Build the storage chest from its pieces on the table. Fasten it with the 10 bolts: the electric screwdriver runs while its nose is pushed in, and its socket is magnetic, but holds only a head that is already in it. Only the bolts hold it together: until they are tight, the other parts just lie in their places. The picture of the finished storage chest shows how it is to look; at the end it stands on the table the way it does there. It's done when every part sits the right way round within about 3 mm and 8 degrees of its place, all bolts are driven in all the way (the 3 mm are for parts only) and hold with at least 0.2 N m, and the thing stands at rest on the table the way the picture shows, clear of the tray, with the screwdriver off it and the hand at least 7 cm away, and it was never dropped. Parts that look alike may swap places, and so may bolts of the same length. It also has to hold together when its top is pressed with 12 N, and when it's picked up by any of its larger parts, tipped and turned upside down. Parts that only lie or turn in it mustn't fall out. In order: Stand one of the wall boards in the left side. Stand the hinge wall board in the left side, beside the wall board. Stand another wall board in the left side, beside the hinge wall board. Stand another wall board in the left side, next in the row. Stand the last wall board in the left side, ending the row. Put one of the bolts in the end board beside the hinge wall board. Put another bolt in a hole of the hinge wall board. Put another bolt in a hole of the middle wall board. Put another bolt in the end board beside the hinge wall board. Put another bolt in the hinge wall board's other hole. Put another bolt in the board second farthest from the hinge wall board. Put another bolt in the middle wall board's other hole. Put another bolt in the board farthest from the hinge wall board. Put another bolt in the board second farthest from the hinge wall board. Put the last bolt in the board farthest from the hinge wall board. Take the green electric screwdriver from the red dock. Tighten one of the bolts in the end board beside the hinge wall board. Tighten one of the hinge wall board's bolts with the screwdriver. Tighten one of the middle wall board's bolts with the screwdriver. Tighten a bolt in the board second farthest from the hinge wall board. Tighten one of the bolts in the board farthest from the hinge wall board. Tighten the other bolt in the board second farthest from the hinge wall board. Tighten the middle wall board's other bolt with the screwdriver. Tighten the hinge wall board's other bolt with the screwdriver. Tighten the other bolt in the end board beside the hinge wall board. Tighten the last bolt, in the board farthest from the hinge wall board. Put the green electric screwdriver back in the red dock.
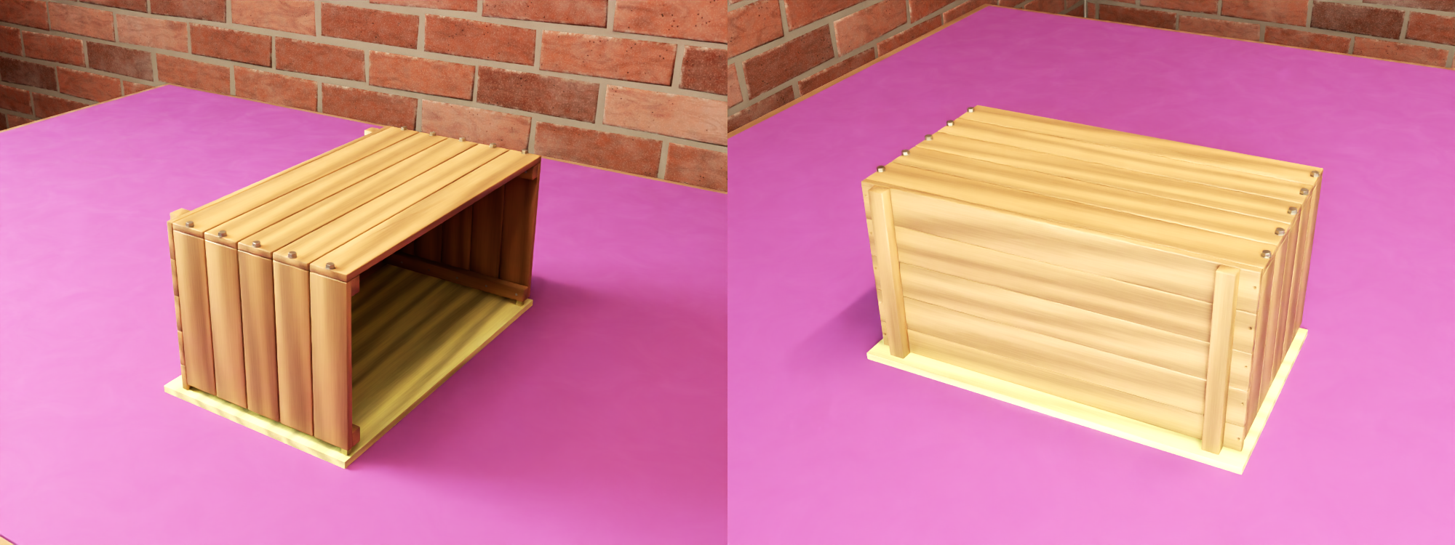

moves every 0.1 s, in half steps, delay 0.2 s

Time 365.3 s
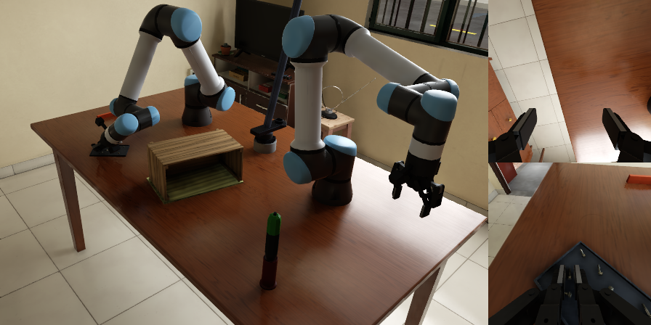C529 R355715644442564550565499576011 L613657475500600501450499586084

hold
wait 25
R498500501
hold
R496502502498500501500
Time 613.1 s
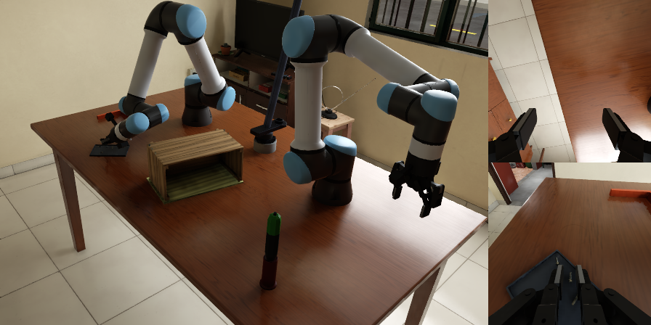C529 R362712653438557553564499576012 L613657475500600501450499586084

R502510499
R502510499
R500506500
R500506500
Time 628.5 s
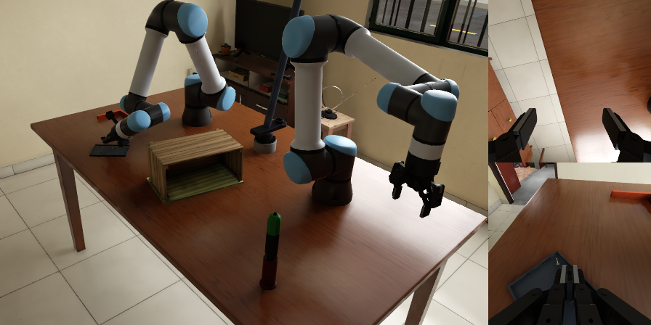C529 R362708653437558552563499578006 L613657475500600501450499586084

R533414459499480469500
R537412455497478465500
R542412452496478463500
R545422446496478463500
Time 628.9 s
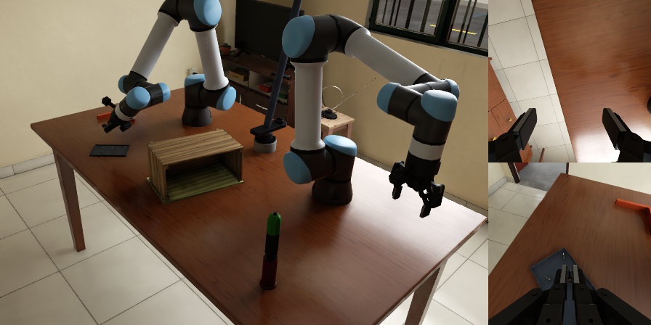C529 R367691646443570543551489585006 L613657475500600501450499586084

R550432436497476461500
R555448426497474461500
R561464419497476461500
R562480414497476461500
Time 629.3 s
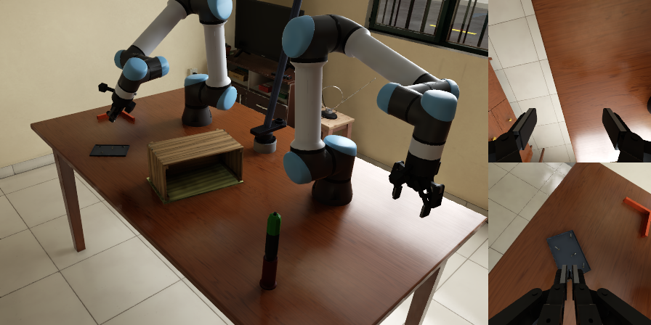C529 R379673632459586531528479594006 L613657475500600501450499586084

R562492414498476462500
R564496413496478463500
R566498412496478463500
R565502414496476463500
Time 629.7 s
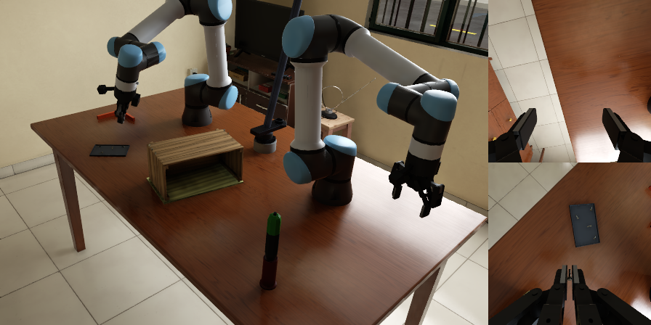C529 R391669616476594525507476597006 L613657475500600501450499586084

R566504416496478463500
R565504414496478463500
R563504415496476463500
R565504414496476463500
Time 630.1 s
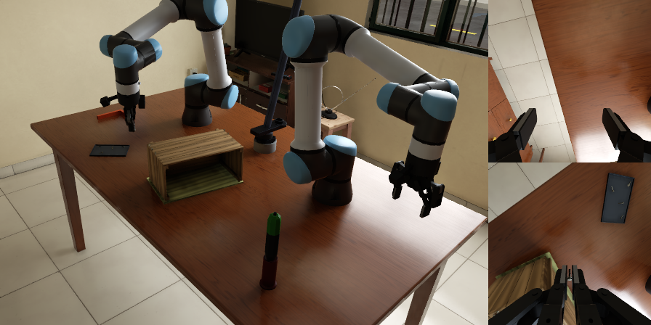C529 R405668598498598520485480597006 L613657475500600501450499586084

R567502413498478462500
R563502415499478464500
R561504419497478465500
R549512435498484471500
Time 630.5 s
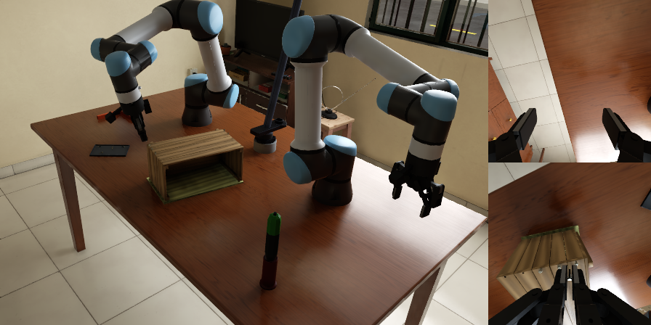C529 R420668579519596520463488592006 L613657475500600501450499586084

R532522455498490480500
R518528474498494488500
R505526488499498494500 L500500500
R498518496
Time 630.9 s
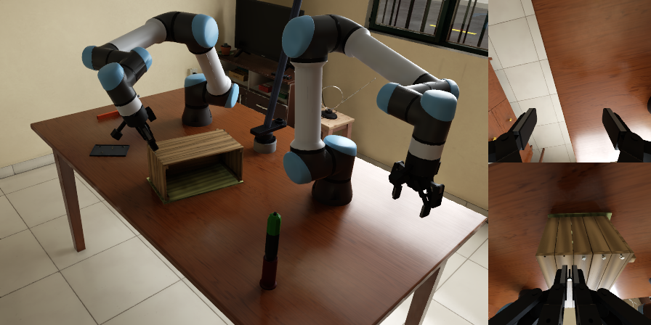C529 R430669566535591522450498587006 L613657475500600501450499586084

hold
R500502500
L500500500
hold
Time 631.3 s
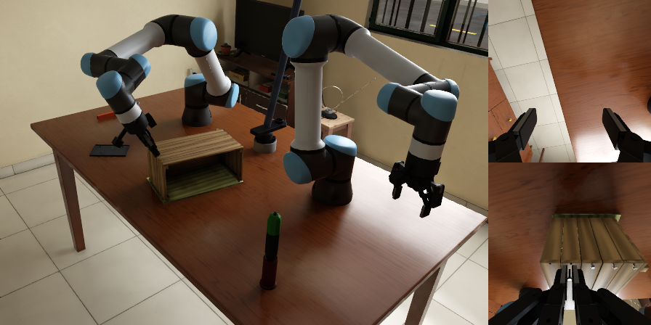C529 R431673564537590522450500586006 L613657475500600501450499586084

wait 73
R500504500
R499506503
R499508503
R498506501
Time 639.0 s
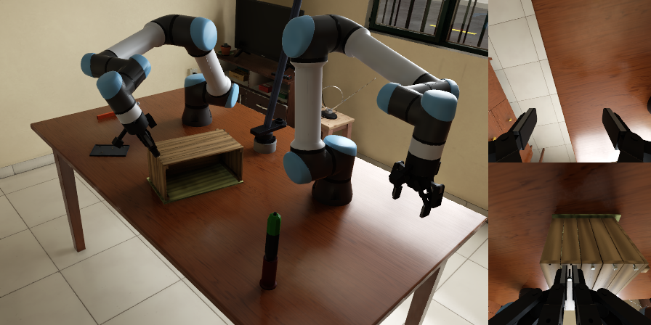C529 R431674564537590522450500586006 L613657475500600501450499586084

R498506501
R500506500
R500506500
R500506500
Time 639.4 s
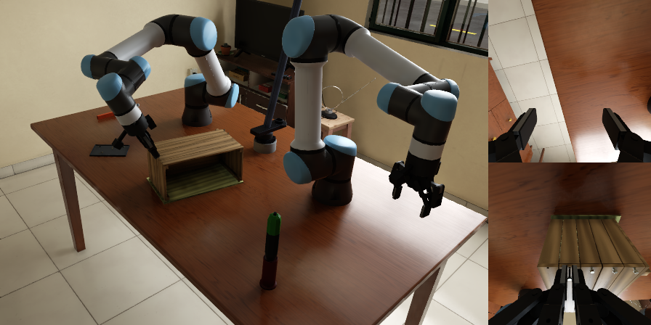C529 R431675565537590522450500586006 L613657475500600501450499586084

R500504500
R500506500
R500506500
R500506500
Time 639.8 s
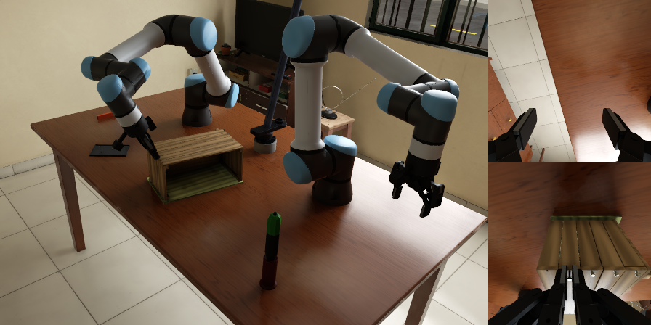C529 R431677565537590522450500586006 L613657475500600501450499586084

R500506500
R501506502
hold
R500500500
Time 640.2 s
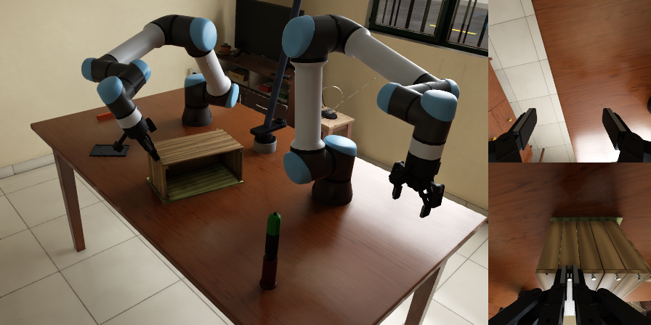C529 R431678565538590522450500586006 L613657475500600501450499586084

hold
hold
hold
hold
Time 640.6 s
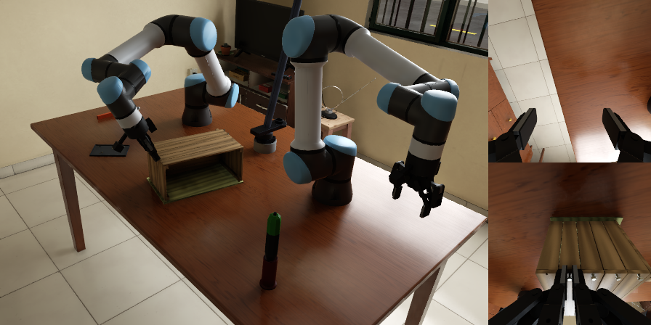C529 R431678565537590522450500586006 L613657475500600501450499586084

hold
hold
hold
hold
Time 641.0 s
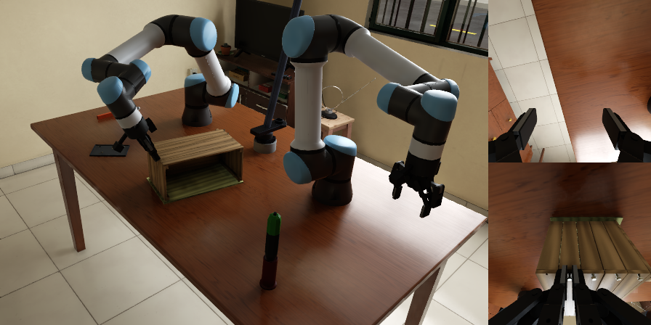C529 R431678565537590522450500586006 L613657475500600501450499586084

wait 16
R500500500500500500515
R500500500500500500508
hold
hold
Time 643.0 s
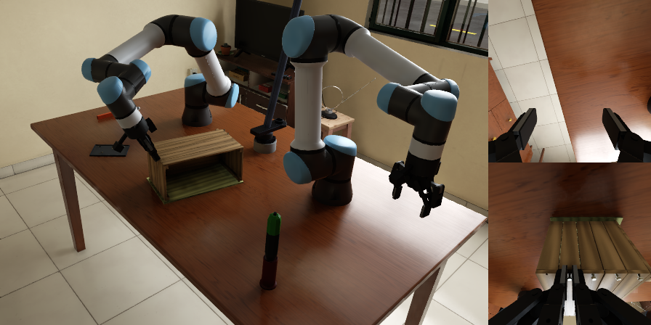C529 R431678565537590522450500586022 L613657475500600501450499586084

hold
hold
hold
hold
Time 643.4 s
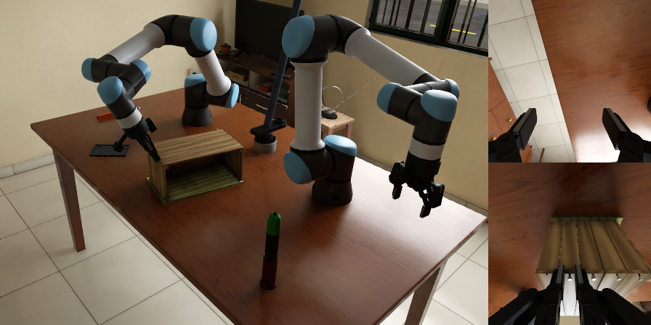C529 R431678565537590522450500586014 L613657475500600501450499586084

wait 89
R500494500
R498484501
R497472504500502500500
R497464506503506501500
R492468511505518502500
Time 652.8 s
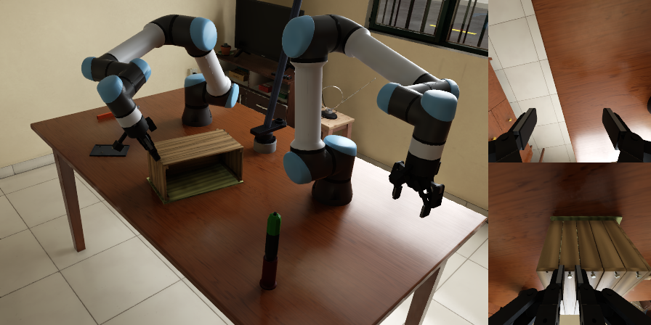C529 R431676565537590522450500586014 L613657475500600501450499586084

R486484521507530501504
R481498531512540500500
R475502537513548500500
R474502539514552501500
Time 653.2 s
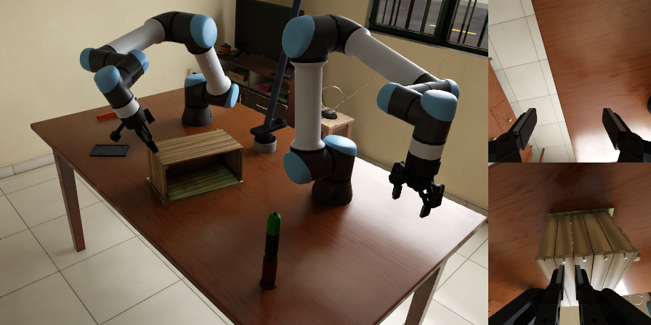C529 R428670568540590519465496594018 L613657475500600501450499586084

R474500539514552501500
R472500540514554501500
R472502540513554500500
R471500539515552499500
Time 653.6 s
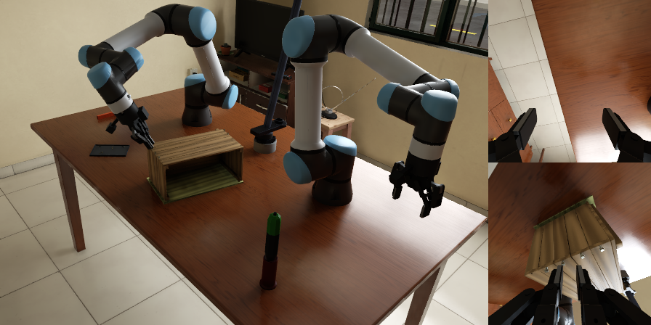C529 R423671577546588512504484599018 L613657475500600501450499586084

R469500540517552498500
R471500539516552496500
R471500539516552496500
R469498540518552495500
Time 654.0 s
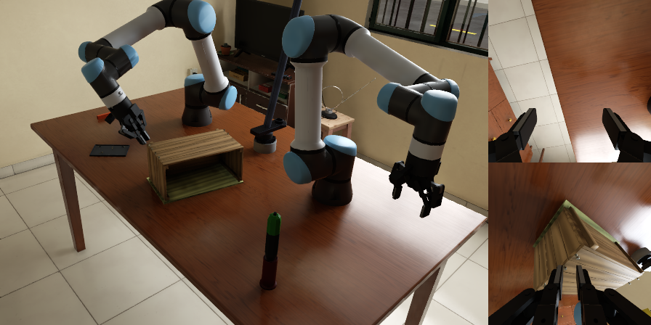C529 R416671586550587503541473587018 L613657475500600501450499586084

R471496539517552493504
R471496539517550493500
R471498539517552493497
R471498539517552493500
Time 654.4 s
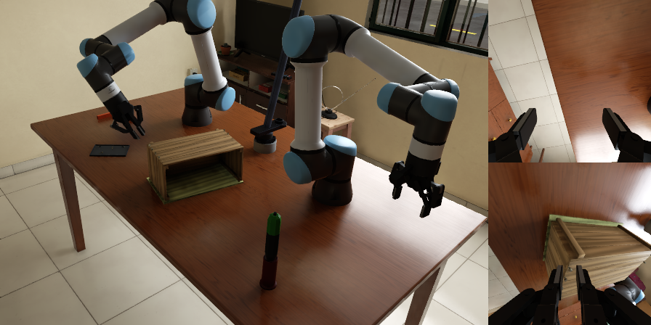C529 R410671594553584493570461560022 L613657475500600501450499586084

R472500540517550493500
R470500541518550490500
R472500540518550490500
R471500539517550489500
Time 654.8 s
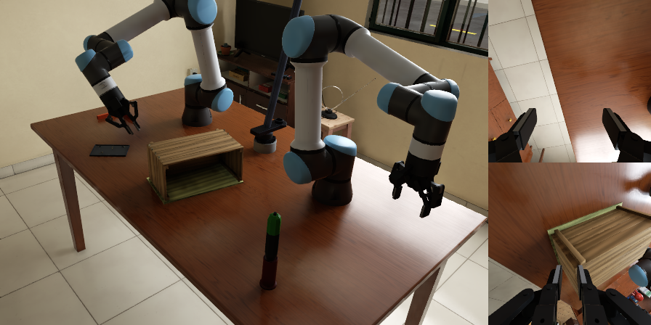C529 R404670602553583484583452528020 L613657475500600501450499586084

R469500540516552487504
R469502540517550486500
R471500539517550486497
R472504540516548484500
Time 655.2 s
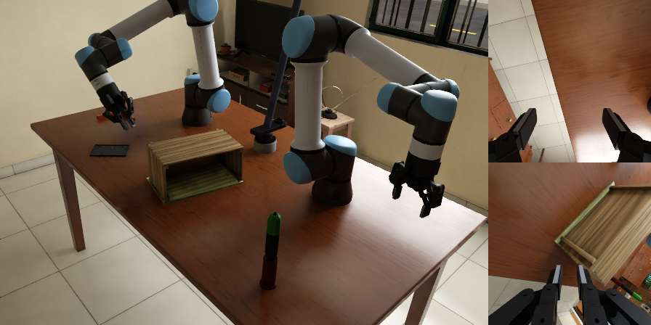C529 R397670612552581472580442484024 L613657475500600501450499586084

R470504541515550482500
R471504539514550481500
R471504539514550481500
R472506540514548481500
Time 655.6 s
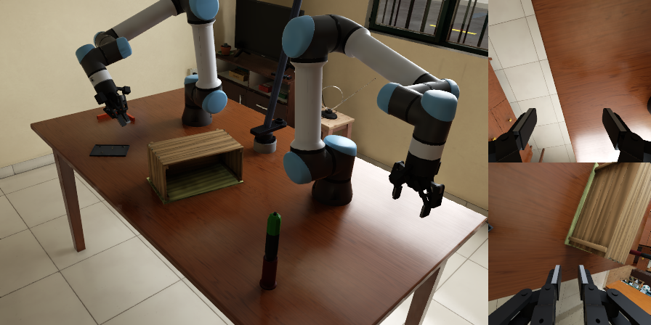C529 R390671620550578463559438449023 L613657475500600501450499586084

R472506540514548481500
R471510539516548480500
R472514536515548478504
R473522533513548477500
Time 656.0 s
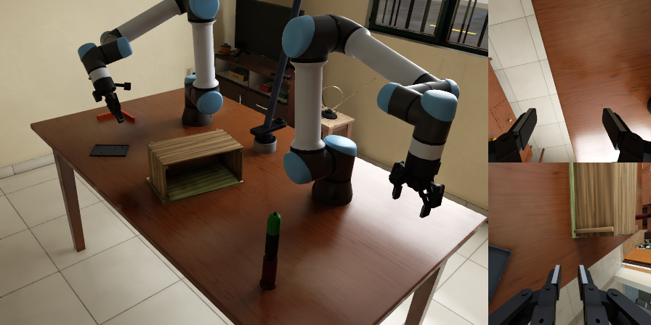C529 R384672629546575453526438426023 L613657475500600501450499586084

R474524532512548475500
R477528529511548474497
R480530527511546474500
R482536526508546473500
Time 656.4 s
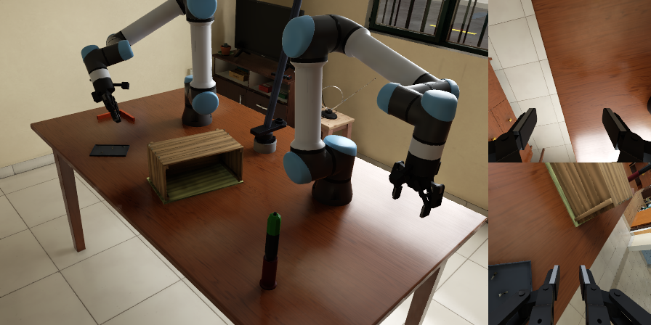C529 R379676636542573445491444418027 L613657475500600501450499586084

R483540523508546473500
R482542521507546471500
R481542524507546471500
R482542526507546471500
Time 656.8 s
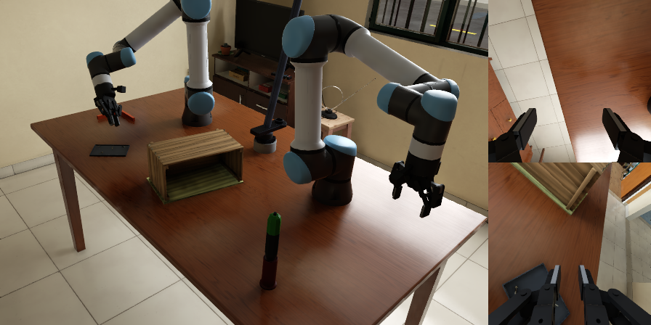C529 R375685642535568436447457426024 L613657475500600501450499586084

R485542522507546471500
R485544522507546471500
R483544523507546471500
R482540521506542474500
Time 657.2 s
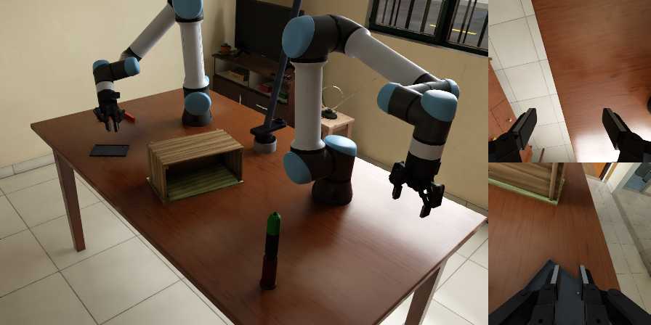C529 R371694647526565428417477449024 L613657475500600501450499586084

R484536520505538477500
R488536516505530484500
R492540511503520489500
R497538506502510495500
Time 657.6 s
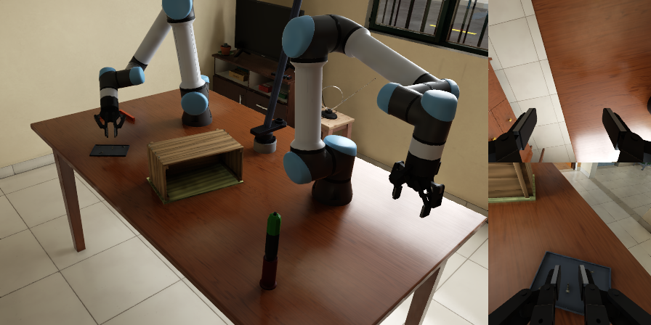C529 R367703652516564425403496476024 L613657475500600501450499586084

R499530503
R500518500
hold
hold
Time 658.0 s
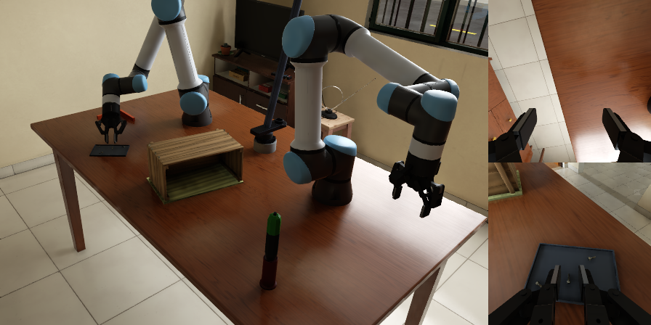C529 R366710653514564424402500482024 L613657475500600501450499586084

R500500500
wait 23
R500500500502500499493
R500504500502498499500
R501506502500498500487
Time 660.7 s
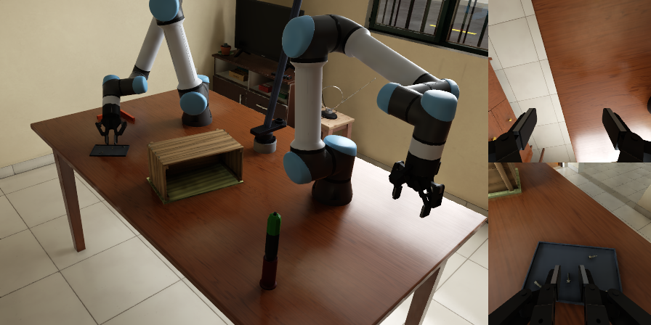C529 R366710653514564425402500482024 L613657475500600501450499586084

R502510504499498498500
R502510504
R501510502500498500500
R500508500
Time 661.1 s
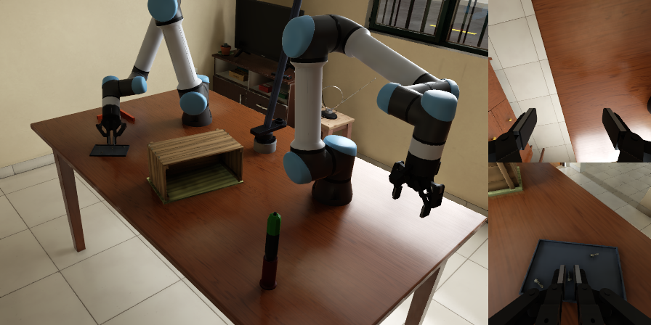C529 R366712653515564425402501481011 L613657475500600501450499586084

R500508500
R500506500
R500506500
R500506500
